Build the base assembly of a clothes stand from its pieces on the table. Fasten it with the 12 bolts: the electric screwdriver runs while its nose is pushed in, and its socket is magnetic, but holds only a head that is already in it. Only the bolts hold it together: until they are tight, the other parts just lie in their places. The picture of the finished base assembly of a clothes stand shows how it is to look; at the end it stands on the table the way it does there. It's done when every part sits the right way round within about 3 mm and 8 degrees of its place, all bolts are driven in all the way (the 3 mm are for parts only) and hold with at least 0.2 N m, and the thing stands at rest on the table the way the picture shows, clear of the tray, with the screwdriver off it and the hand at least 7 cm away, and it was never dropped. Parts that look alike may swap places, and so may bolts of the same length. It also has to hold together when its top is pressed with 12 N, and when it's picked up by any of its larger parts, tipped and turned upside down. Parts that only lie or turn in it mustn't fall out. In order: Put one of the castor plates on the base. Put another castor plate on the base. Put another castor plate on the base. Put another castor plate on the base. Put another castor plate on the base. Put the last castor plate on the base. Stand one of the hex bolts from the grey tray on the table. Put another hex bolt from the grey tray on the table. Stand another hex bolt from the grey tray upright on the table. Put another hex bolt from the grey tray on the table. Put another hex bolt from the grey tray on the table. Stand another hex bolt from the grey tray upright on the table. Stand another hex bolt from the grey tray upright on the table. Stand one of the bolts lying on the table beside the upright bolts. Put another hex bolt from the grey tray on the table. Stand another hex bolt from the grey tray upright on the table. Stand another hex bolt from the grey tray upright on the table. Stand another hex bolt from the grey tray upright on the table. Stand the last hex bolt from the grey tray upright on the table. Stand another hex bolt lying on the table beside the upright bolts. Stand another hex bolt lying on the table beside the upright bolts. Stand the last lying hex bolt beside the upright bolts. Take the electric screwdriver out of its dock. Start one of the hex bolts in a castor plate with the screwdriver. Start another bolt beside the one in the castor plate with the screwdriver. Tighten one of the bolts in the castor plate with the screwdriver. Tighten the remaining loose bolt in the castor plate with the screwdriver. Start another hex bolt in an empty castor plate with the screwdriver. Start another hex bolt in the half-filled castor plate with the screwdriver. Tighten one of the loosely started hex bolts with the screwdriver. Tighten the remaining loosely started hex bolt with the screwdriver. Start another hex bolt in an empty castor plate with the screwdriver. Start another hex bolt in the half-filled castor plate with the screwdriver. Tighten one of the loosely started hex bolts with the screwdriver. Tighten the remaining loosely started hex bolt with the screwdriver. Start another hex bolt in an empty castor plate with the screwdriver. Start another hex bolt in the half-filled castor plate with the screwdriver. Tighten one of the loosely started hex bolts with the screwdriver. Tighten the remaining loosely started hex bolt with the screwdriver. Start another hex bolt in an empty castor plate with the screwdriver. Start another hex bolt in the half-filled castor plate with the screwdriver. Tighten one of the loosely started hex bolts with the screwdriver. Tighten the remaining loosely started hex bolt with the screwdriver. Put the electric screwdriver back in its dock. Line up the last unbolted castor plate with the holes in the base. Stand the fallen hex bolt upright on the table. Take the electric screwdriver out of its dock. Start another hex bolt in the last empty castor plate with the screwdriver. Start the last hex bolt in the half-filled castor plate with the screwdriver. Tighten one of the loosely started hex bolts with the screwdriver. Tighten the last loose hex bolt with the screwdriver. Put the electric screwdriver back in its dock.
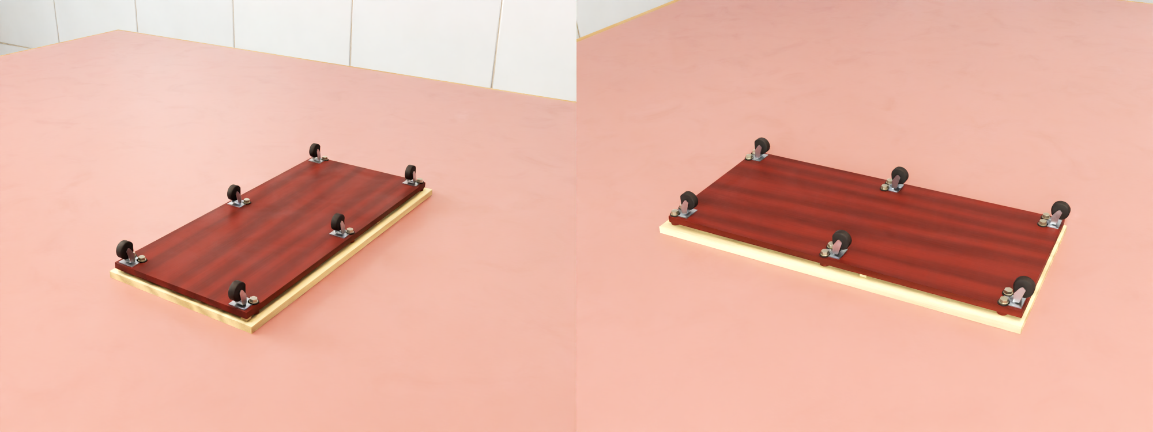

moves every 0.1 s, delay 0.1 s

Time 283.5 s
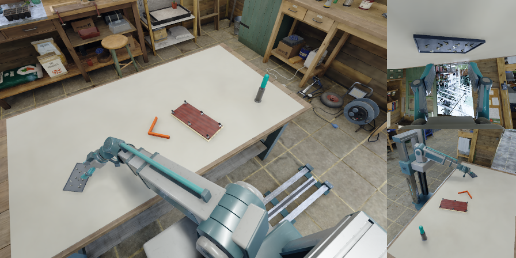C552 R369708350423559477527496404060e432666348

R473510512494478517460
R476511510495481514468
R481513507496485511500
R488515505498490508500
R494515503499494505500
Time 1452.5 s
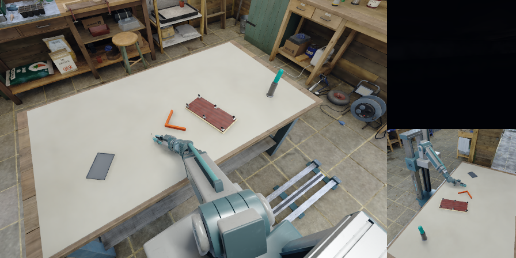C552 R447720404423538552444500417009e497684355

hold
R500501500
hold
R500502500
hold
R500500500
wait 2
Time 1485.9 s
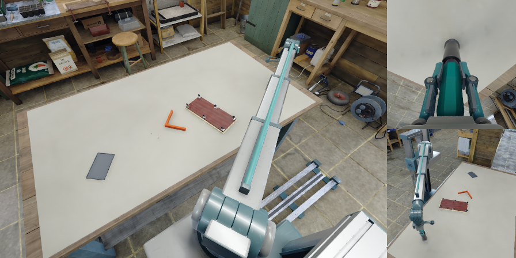C552 R634692499500600499537501593028e623634477

hold
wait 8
R500499500
R500497500
R500493500
R500486500
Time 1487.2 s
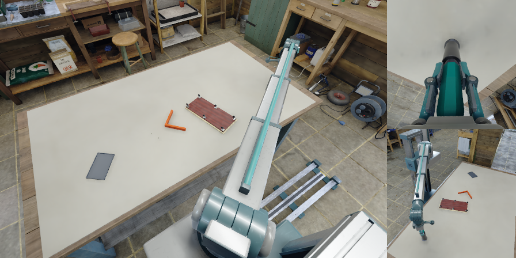C552 R634692499500600499537501593028e623634477

R500478500
R500468500
R500459500
R499452500
R499448500
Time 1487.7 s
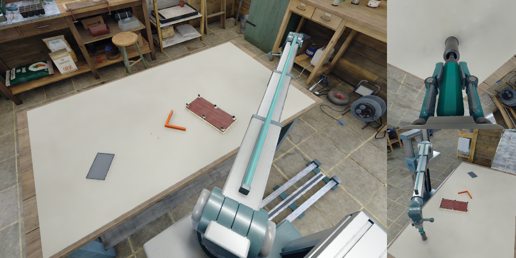C552 R634682499500600499537501593028e623626477

R499450500
R500454500
R500462500
R500470500
R500481500
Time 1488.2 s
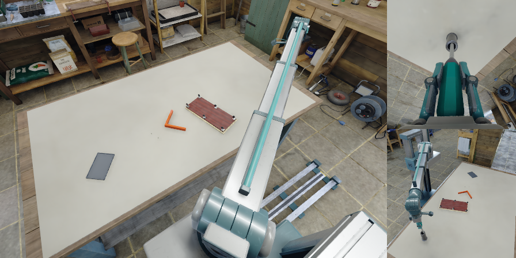C552 R633664499500600499537501593028e623609477

hold
hold
hold
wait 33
R500497499
R501494499
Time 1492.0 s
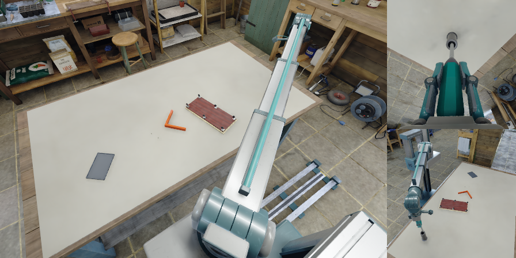C552 R633661499500600499537501593028e623605477

hold
R501495500
hold
hold
hold
hold
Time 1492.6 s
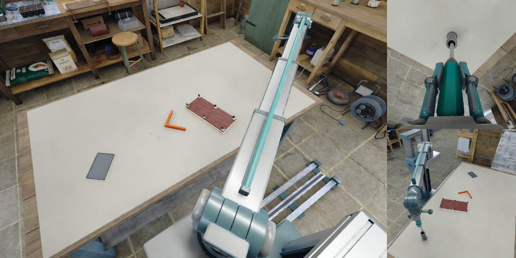C552 R634659499500600499537501593028e623604477

hold
B500504500
B501515500
B501531499
B500542499
B500544499
B501534500
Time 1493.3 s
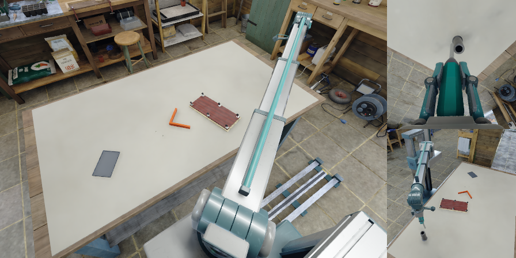C553 R633658495499600498537502593028e622603473

B500517500
hold
hold
hold
hold
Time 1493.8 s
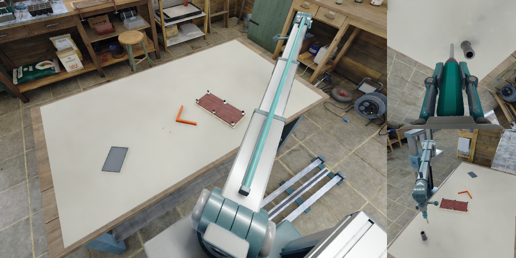C553 R634660497500600499537501593028e623605475

hold
hold
hold
hold
hold
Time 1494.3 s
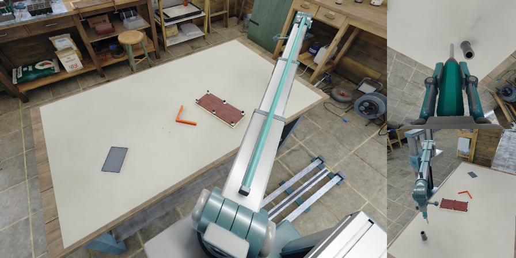C552 R634660500500600499537501593028e624605478

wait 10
R494494497
R486488493500501500500
R471484488
R457483482500502500500
R446487477500502500500
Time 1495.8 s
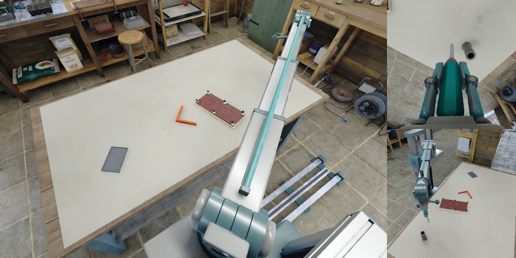C552 R631657498500600499538501593028e621602476

R440490473500503500500
R438493471500503500500
R438495470500503500500
R436496470500503500500
R436497470499503500500
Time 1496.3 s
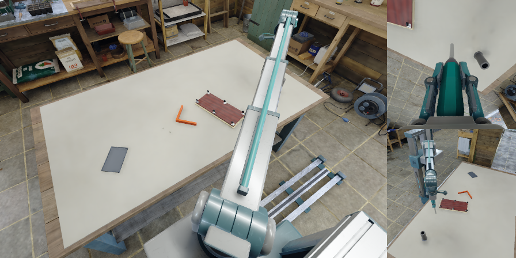C552 R609653488500600499541501591028e600599465

R435498470499503500500
R435499470499504500500
R434499469500504500500
R433499468500504501500
R433499468500504501500
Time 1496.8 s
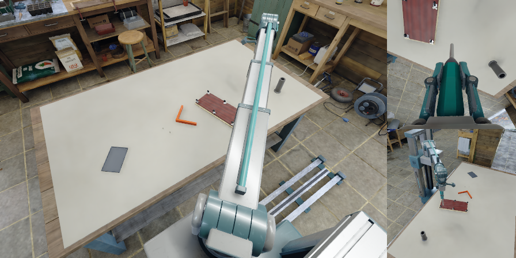C552 R583653477501600498545501589028e576599453

R434500469500504501500
R434500469500504500500
R435499468500504500500
R434499467500504500500
R433500467500504500500
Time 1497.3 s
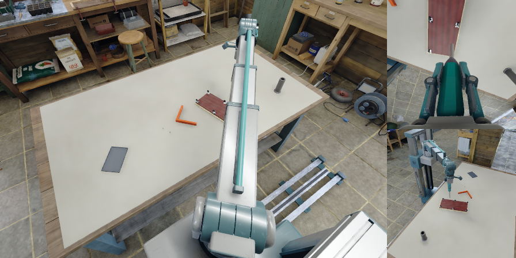C552 R557653464501600499550501587028e553600440

R433500468499504500500
R434500470499504500500
R435500470499504501500
R436500470500504501500
R436501470500504501500
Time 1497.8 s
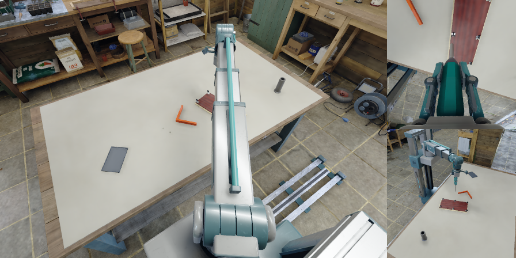C552 R531653452501600498555501584028e530600427

R435502471500504500500
R434504471500504500500
R432506471500504500500
R433509470500504500500
R435511470500504501500
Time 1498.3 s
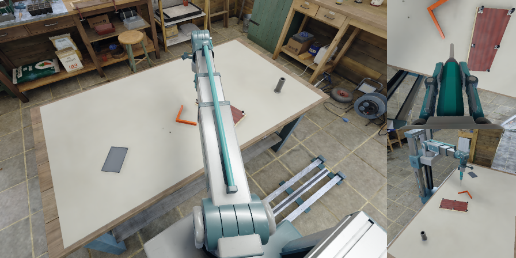C552 R506654440501600498559500581028e508601416

R436513470500504501500
R436515471
R438519471499503500500
R441525472499503500500
R451536476499503500500
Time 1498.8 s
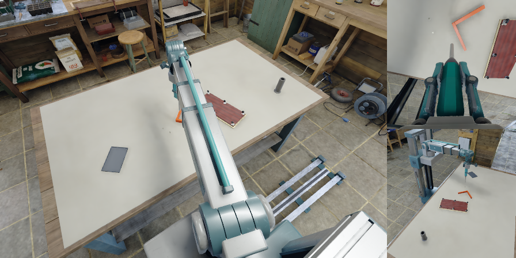C552 R480660428501600499563500578028e487606405

R463547482500503501500
R474552487500503501500
R482552491
R487545493500502500500
R491539495
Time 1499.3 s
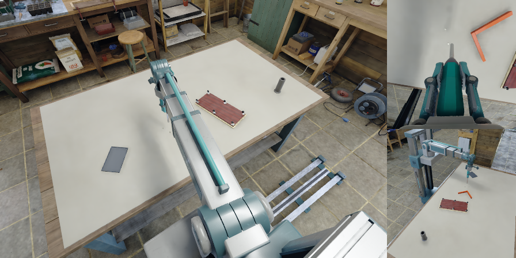C552 R465677421501600498566501575028e474621399

R495528496
hold
hold
hold
hold
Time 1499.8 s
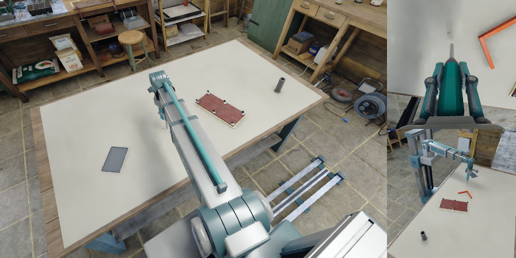C552 R463688420501600498567500574028e472630397

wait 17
R500500500
R500501500
R500503501
R500504500
R500506500
R500507500
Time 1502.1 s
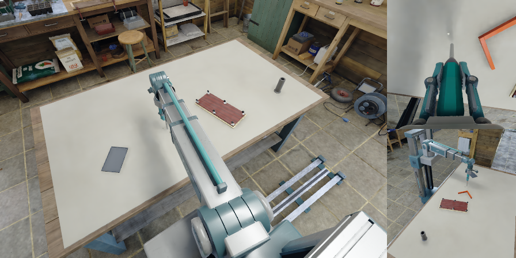C552 R463690420501600498567500574028e472631398

R500507500
R500505500
R500504500
hold
R500501500
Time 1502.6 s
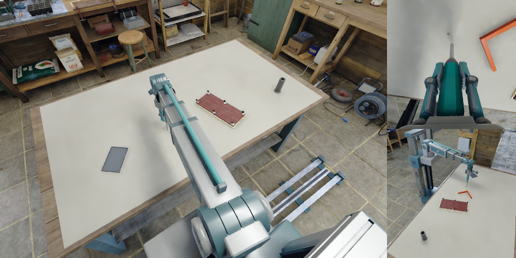C552 R463692420501600498567500574028e472633397

R500501500
hold
R500501500
R500501500
hold
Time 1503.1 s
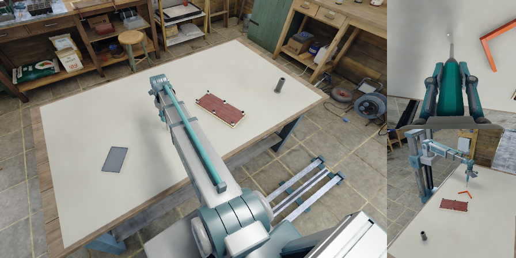C552 R463693420501600498567500574028e472634398

R500501500
R500501500
R500501500
R500501500
R500501500
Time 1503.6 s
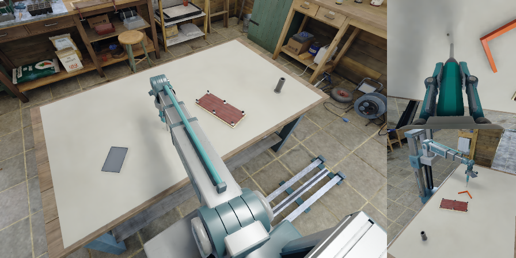C552 R463694420501600498567500574028e472635398

R500501500
R500501500
hold
hold
hold
hold
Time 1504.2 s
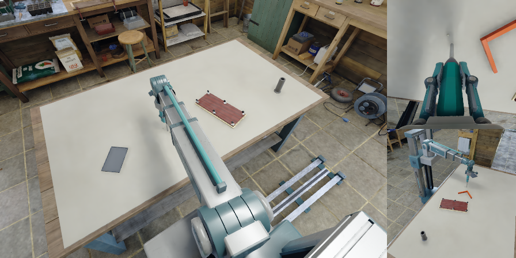C552 R463694420501600498567500574028e472635398

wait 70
R500500500
hold
R500501500
R500501500
R500502500
R500499500
hold
hold
hold
hold
hold
hold
hold
hold
hold
hold
hold
hold
hold
hold
R500498500
R500496500
R500492500
R500489500
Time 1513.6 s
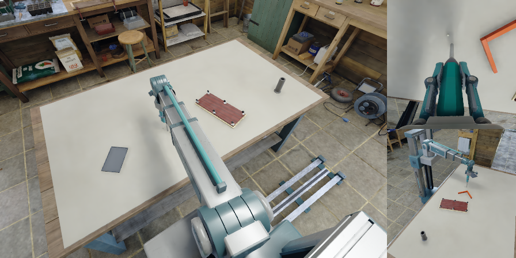C552 R463694420501600498567500574028e472635398

R500486499499500500500
R501484499498500499500
R502488498497500498500
R503494498496500497500
R502500498
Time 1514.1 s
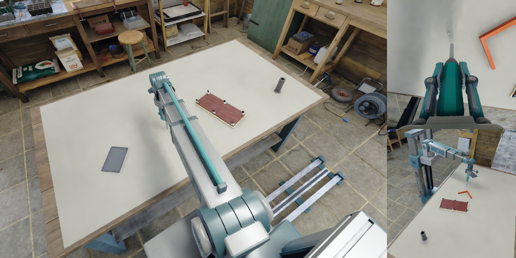C552 R463689420502600496567501574028e472631398

hold
hold
hold
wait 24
R501500499
R504502497
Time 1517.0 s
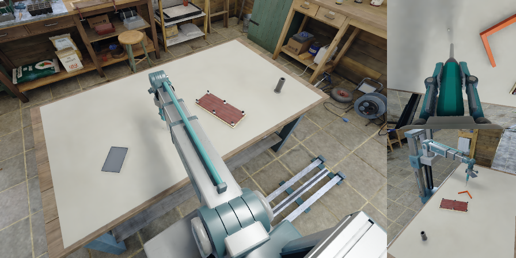C552 R464689419504600494567502574028e471631399

R506505494500500499500
R507505493
hold
hold
hold
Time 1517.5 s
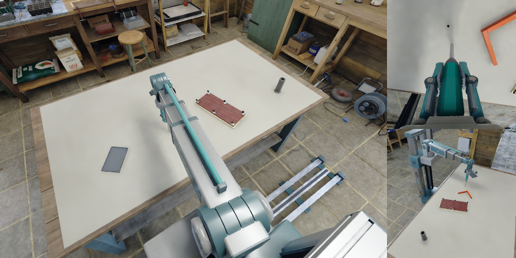C552 R466691417505600494567501574028e473633397

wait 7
R500501500
R500502500
hold
R500501500
hold
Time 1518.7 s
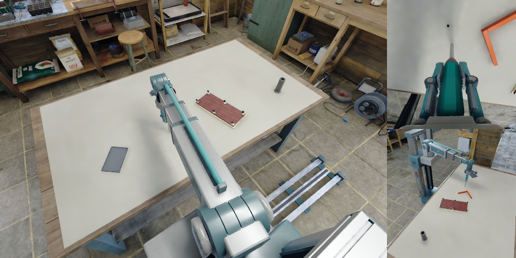C552 R466692417505600494567501574028e473633397

hold
hold
hold
hold
hold
hold
hold
hold
hold
hold
hold
hold
R500501500
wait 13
R500502500
R500504500
R500505500
R500506500
hold
hold
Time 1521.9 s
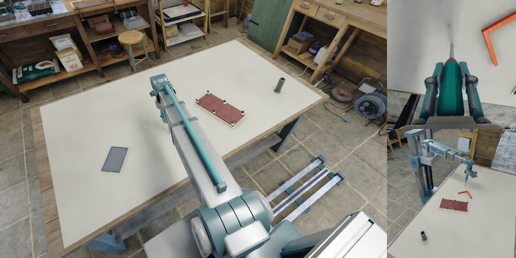C552 R466692417505600494567501574028e473634397

hold
hold
hold
R500503500
R499501500
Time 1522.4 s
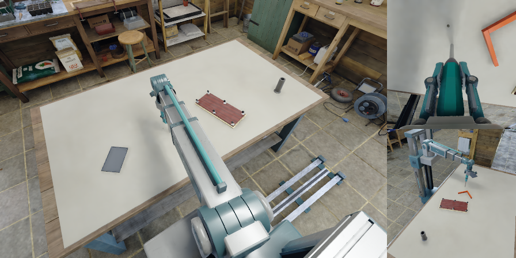C552 R466693417505600494567501574028e473634398

R499500500
hold
R500501500
R500501500
hold
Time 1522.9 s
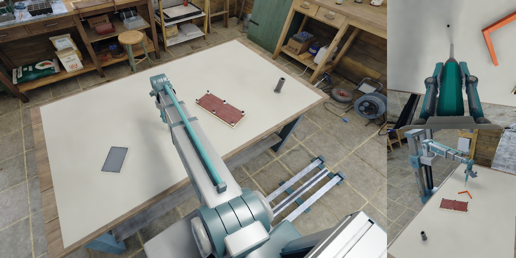C552 R465692417505600494567501574028e473634397

hold
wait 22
R500501500
R500500500
R500498500
R500495499
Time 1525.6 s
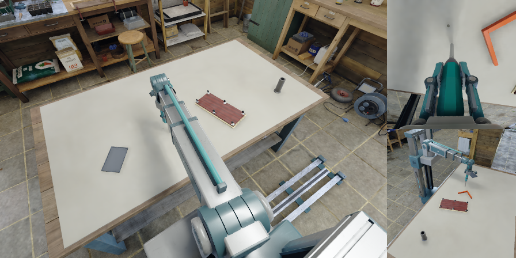C552 R466692417505600494567501574028e473633397

R501488499
R503477500
R509467504
R517458510500500501500
R531458517
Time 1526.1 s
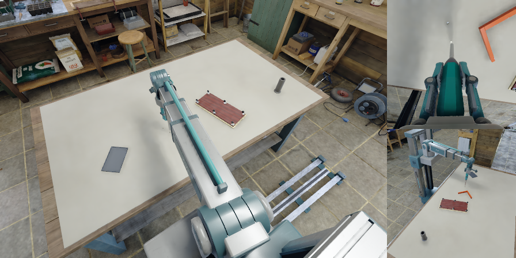C552 R467685417505600494567501574028e473629397

R545465523501500501500
R556476527501500501500
R562485530501500501500
R564490532501500501500
R565493533501500501500
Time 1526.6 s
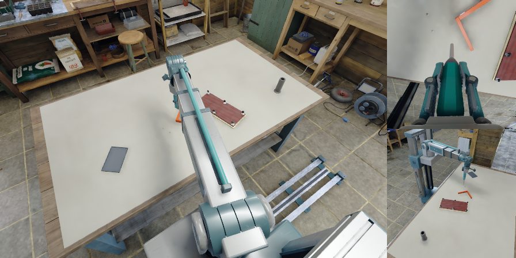C552 R485674427503600494567502574028e488618404

R564495534502500501500
R563498534
R562500533502500501500
R562502532
R562504532501500501500
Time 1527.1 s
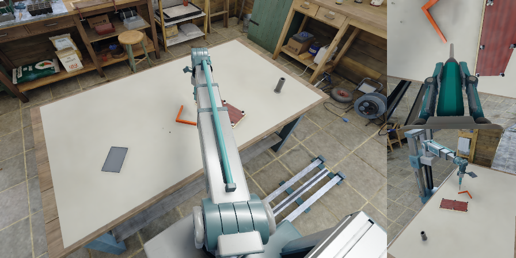C552 R510673440501600496567502574028e510617416

R561506532501500501500
R557510530
R551515526501500501500
R541520520
R529523513
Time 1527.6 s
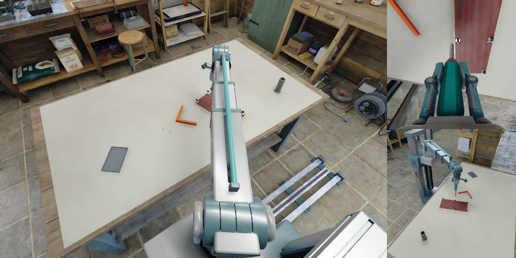C552 R533676452499600497567503574028e531619427

R518520508
hold
hold
hold
hold
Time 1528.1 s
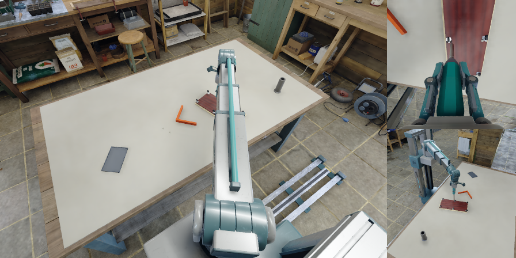C552 R539683455499600497567503574028e538625431

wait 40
R495492497
R488485494
R474479487
R462478481500500499500
R450481475499500499500
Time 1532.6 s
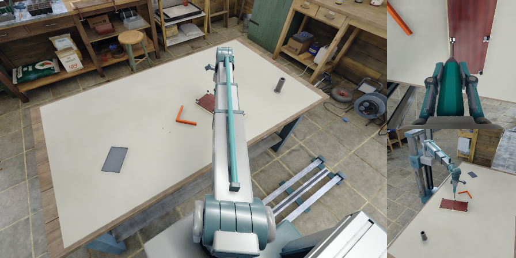C552 R534678453499600498567503574028e535622429

R442485472
R438490470499500499500
R437494470499500499500
R438497471499500499500
R439499471498500499500
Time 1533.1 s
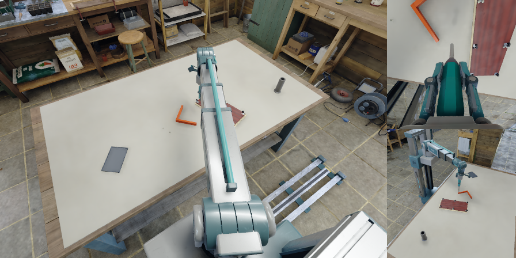C552 R512674442501600497567502574028e515618419

R439500471
R439500470
R438502469499500499500
R438505469
R439511470499501499500
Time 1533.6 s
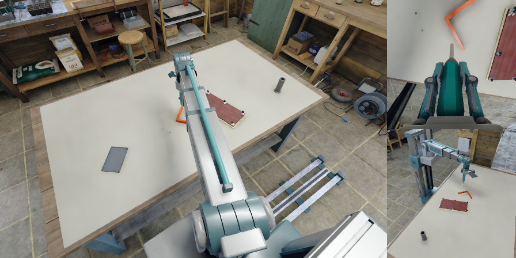C552 R488674430503600495567502574028e494618409

R442517472
R451524476499500499500
R462530481499500500500
R474532488499500500500
R483530492
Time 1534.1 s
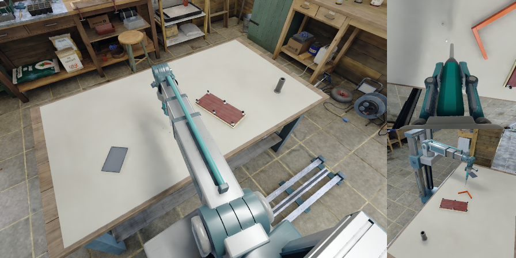C552 R468682420505600494567501574028e476624400

R490521496
hold
hold
hold
hold
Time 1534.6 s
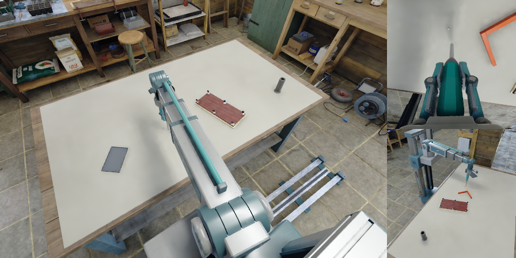C552 R464689419504600494568502574028e472631399

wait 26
R501501499
R503503497
R505506494500500499500
R505505494
hold
hold
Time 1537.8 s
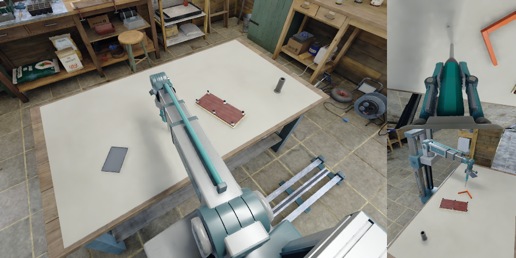C552 R465691417505600494568501574028e473633398

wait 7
R500500500
R500501500
R500502500
R500502500
hold
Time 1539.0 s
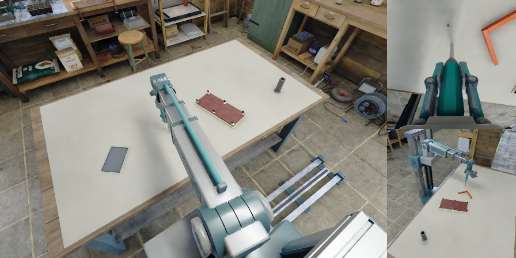C552 R466692417505600494568501574028e473633397

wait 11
R500502500
R500504500
R500505500
R500506500
hold
